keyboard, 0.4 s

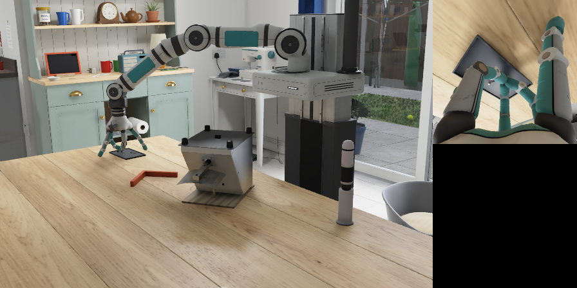R -413 548 2101, 0 100 0, -47 0 88, 1, tips 0 -8 133, 99 -32 141, 5 6 132, -6 8 133, -96 -31 142. Base. Camera 571, -1 24 97, 100 2 0

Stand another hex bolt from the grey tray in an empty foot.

> d1 r4 s2 x1 thumb 0 2 -1
